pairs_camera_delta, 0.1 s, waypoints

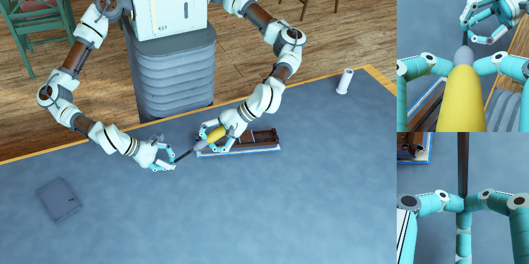R -87 110 1172, 77 37 52, -22 92 -33, 0, tips 0 -6 133, 7 5 133, -7 5 132. L 27 29 1101, -72 54 43, -68 -44 -59, 24, tips 0 21 131, 16 -10 132, -18 -10 132. Base. Camera 986, 0 -68 -73

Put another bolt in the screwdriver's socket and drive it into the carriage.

R: position x=+0 y=+0 z=+0 rotation rx=-0.4 ry=-3.7 rz=+2.8 thumb thumb_x=+0 thumb_y=+5 thumb_z=-3 index index_x=-6 index_y=-4 index_z=-5 middle middle_x=+4 middle_y=-4 middle_z=-3 | L: position x=-1 y=+0 z=+0 rotation rx=+0.1 ry=+0.1 rz=-0.2 grip=-14 thumb thumb_x=+1 thumb_y=-14 thumb_z=-10 index index_x=-19 index_y=+14 index_z=-18 middle middle_x=+15 middle_y=+9 middle_z=-12 | base forward=+0 left=+0 turn_left=+0.0
